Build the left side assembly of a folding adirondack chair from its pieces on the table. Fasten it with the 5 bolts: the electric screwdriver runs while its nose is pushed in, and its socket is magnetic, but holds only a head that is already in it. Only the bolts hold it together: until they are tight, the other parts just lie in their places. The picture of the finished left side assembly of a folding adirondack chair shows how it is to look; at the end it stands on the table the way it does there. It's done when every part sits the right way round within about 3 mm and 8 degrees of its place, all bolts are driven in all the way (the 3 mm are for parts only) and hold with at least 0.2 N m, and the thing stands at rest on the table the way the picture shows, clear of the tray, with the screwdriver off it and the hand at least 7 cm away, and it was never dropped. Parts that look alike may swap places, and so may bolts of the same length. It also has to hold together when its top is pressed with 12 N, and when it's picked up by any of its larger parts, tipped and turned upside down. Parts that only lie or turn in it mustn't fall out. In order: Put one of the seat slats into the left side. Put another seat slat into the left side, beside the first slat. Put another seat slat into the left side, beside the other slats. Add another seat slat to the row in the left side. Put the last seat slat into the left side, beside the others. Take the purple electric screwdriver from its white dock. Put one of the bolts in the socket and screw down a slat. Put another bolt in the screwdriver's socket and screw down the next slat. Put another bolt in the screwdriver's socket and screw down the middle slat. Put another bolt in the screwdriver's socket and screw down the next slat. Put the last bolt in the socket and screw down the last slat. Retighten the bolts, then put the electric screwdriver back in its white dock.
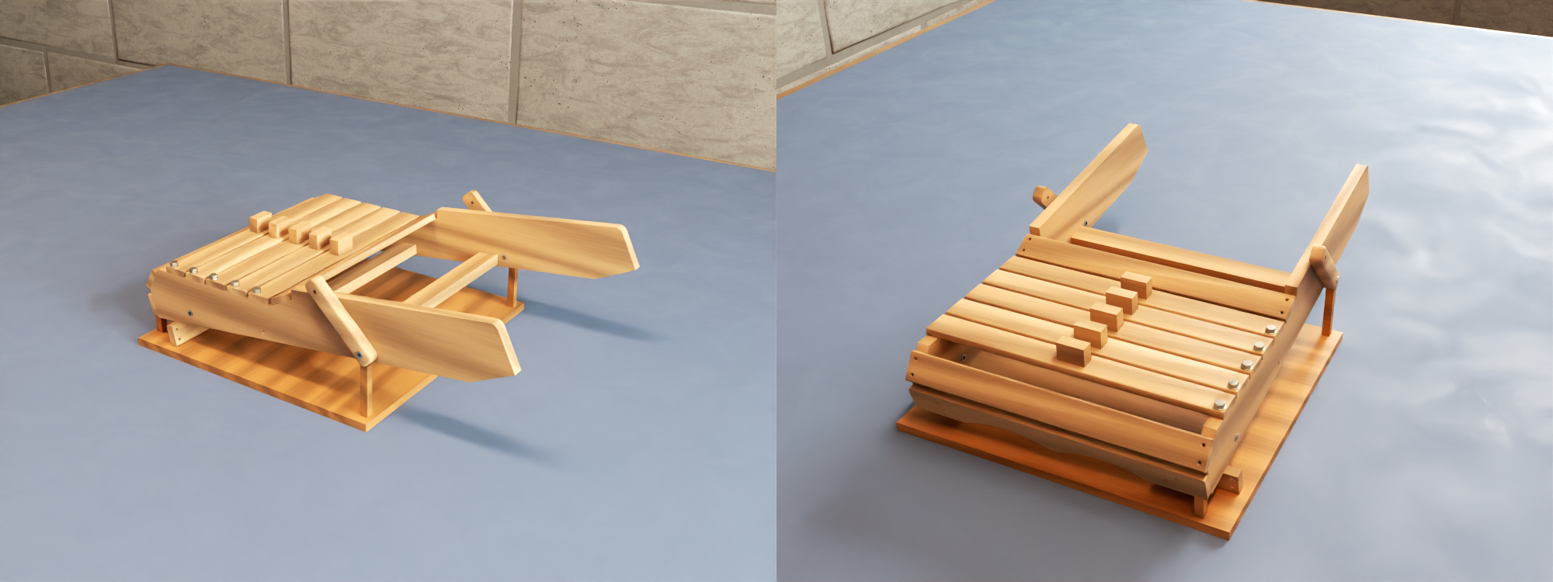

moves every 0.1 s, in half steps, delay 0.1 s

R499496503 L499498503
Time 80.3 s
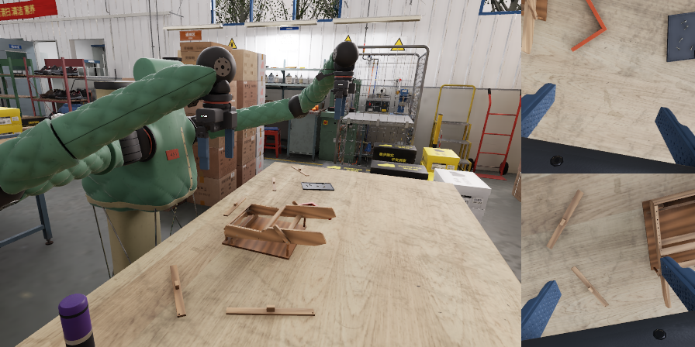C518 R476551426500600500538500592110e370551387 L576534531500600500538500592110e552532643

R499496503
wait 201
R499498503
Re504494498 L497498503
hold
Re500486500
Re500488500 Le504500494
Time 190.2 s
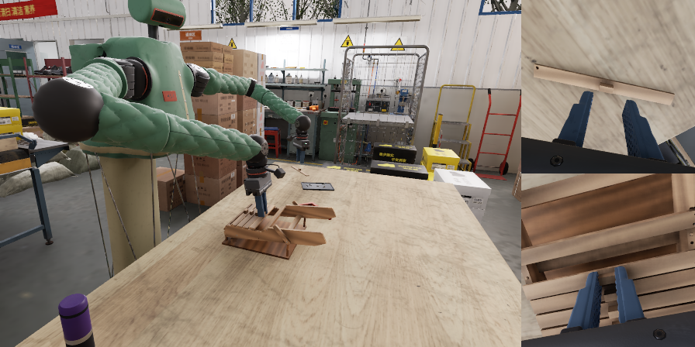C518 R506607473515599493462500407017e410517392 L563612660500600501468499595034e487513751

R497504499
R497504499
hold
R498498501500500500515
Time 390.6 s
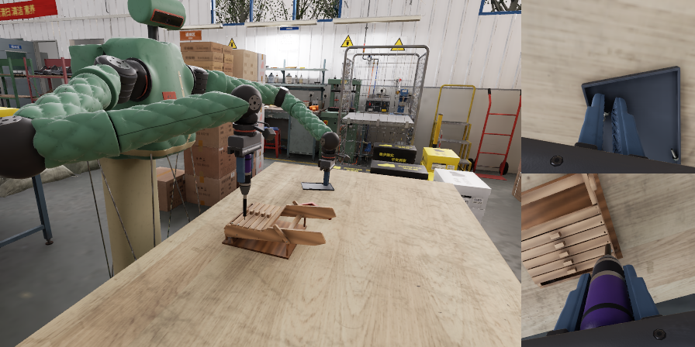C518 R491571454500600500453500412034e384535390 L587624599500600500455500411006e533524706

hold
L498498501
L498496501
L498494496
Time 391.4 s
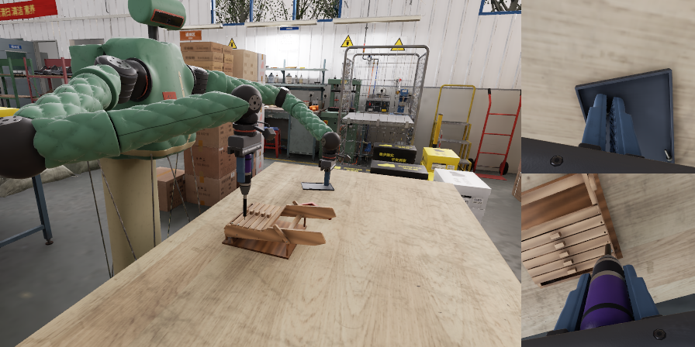C518 R491571454500600500453500412034e384535390 L587623597500600500455500411006e534524704

hold
hold
hold
hold
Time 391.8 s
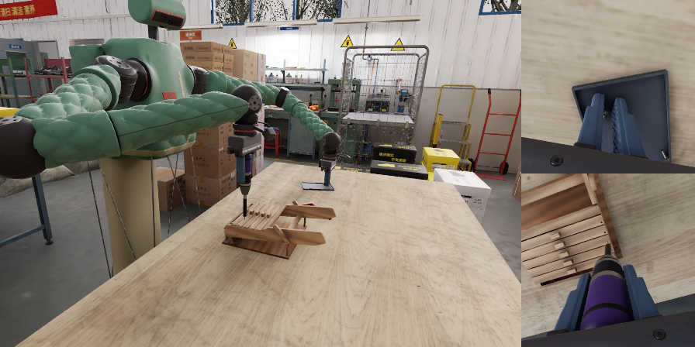C518 R491571454500600500453500412034e384535390 L587623597500600500455500411011e535524704

hold
L491490504
L483480510
L477480512
L475490513
L480496509
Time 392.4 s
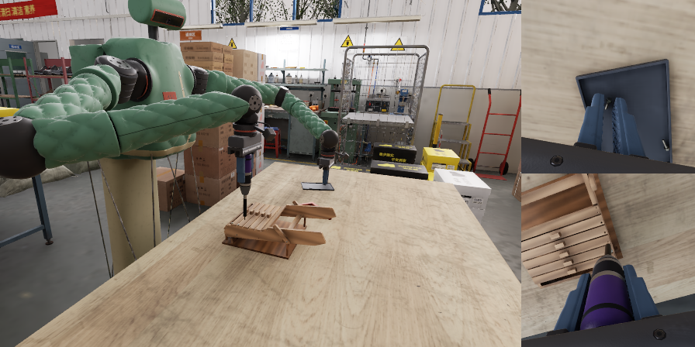C518 R491571454500600500453500412034e384535390 L584621598500600500455500410011e533523707

hold
hold
hold
hold
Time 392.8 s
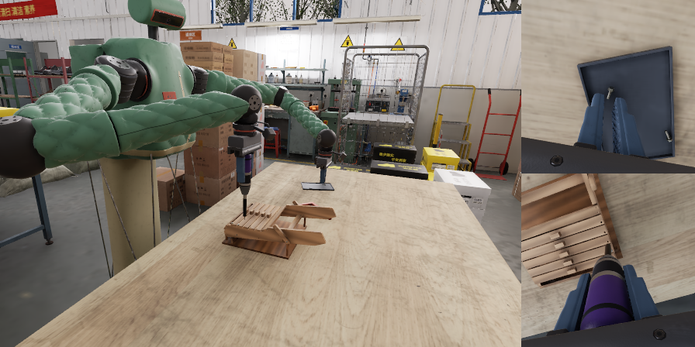C518 R491571454500600500453500412034e384535390 L583621599500600500455500411011e532523708

hold
hold
hold
hold
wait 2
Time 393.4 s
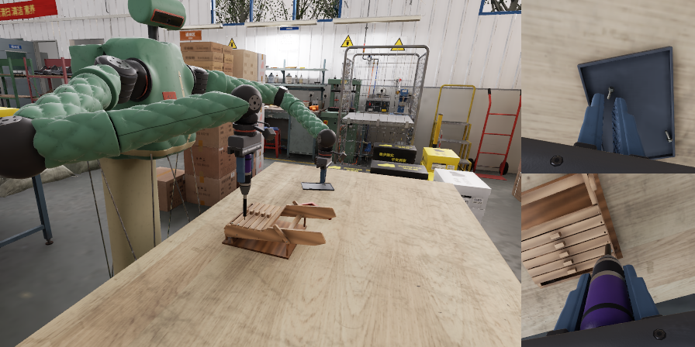C518 R491571454500600500453500412034e384535390 L583621599500600500455500411011e532523708

hold
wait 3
L498500501500502500497
L498506501500504500506
L498510501500504500500
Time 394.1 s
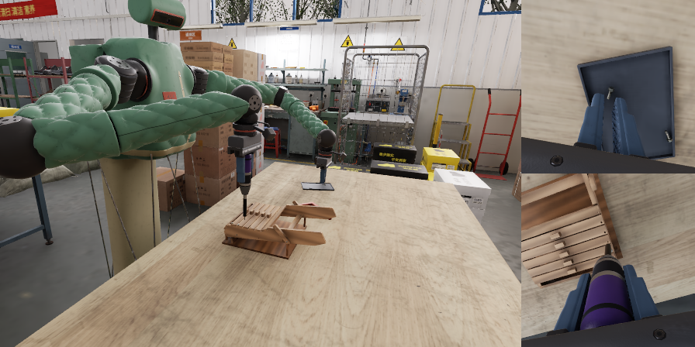C518 R491571454500600500453500412034e384535390 L583621599500600500455500411011e532523708

L498510501
L498506501
L498504501
L498502501
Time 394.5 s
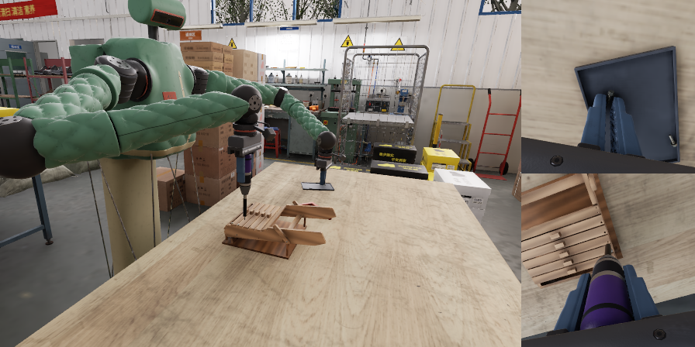C518 R491571454500600500453500412034e384535390 L583623599500600500453500412007e532524707

L498502501
L498502501
hold
L498502501500500500493
hold
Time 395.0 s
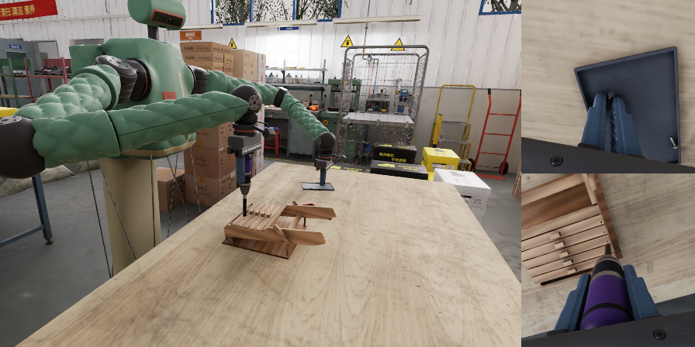C518 R491571454500600500453500412034e384535390 L583624599500600500453500412007e532525707

hold
hold
L498496501e509496490
L498482501
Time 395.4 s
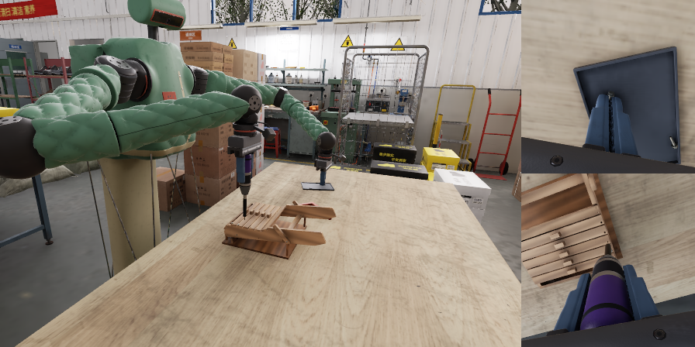C518 R491571454500600500453500412034e384535390 L583624599500600500453500412002e532525707

L498468501
L496460502
L497466503
L498478501
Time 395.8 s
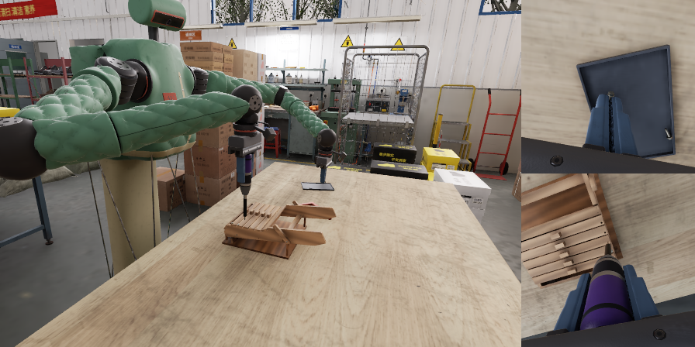C518 R491571454500600500453500411034e384535390 L582618599500600500453500412002e532522708

hold
hold
hold
hold
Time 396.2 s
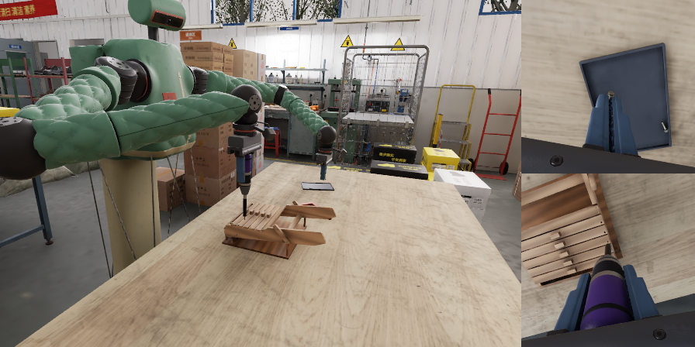C518 R491571454500600500453500412034e384535390 L582617599500600500453500412002e532521708

hold
hold
hold
hold
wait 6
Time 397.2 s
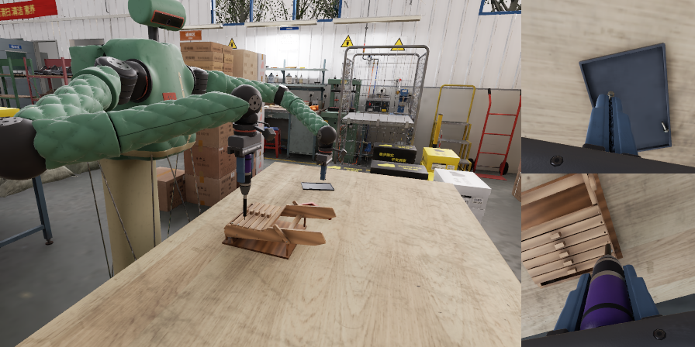C518 R491571454500600500453500412034e384535390 L582617599500600500453500412002e532521708

hold
hold
hold
hold
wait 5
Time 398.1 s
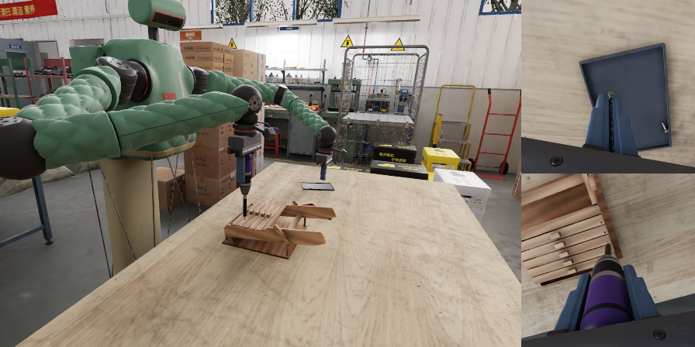C518 R491571454500600500453500412034e384535390 L582617599500600500453500412002e532521708

hold
hold
hold
hold
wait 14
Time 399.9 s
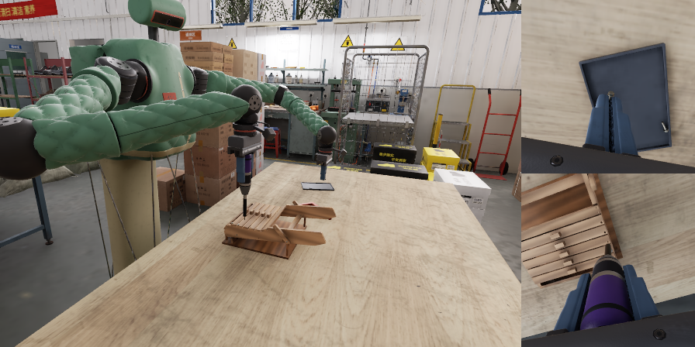C518 R491571454500600500453500412034e384535390 L582617599500600500453500412002e532521708

hold
hold
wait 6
R496502502
R497508503
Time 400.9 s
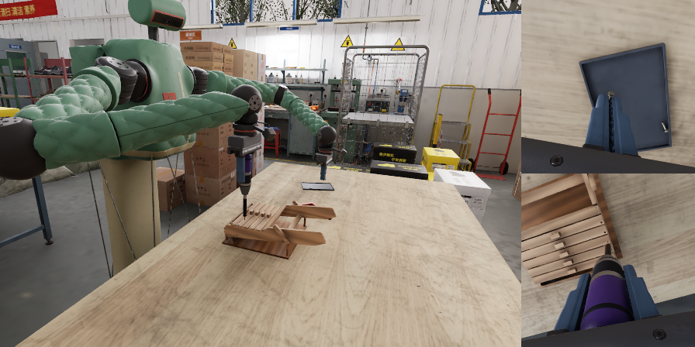C518 R491571454500600500453500412034e384535390 L582617599500600500453500412002e532521708

R497512503
R498512501
R497510499
R497506499
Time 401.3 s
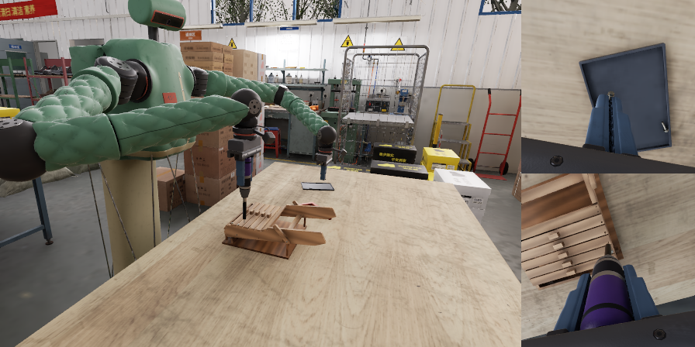C518 R491574455500600500453500412034e384536390 L582617599500600500453500412002e532521708

R496504502
R496504502
R498502501
R498500501
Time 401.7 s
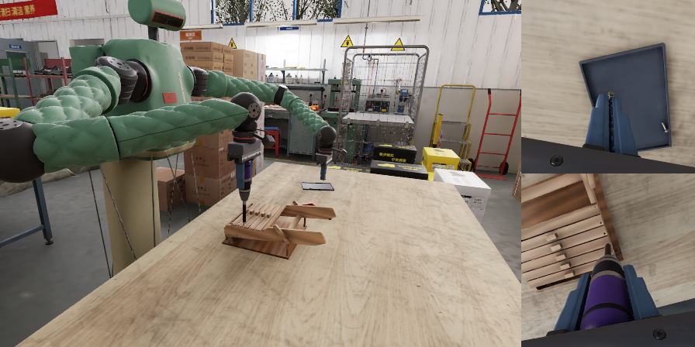C518 R491576455500600500453500412034e383537390 L582617599500600500453500412002e532521708

R499500503
hold
hold
R498496501
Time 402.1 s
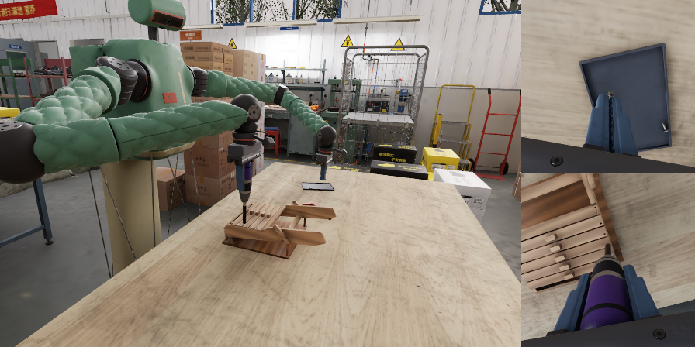C518 R491577455500600500453500412034e383537390 L582617599500600500453500412002e532521708

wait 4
R498498501
R498502501
R498506501
R498506501
R496506502
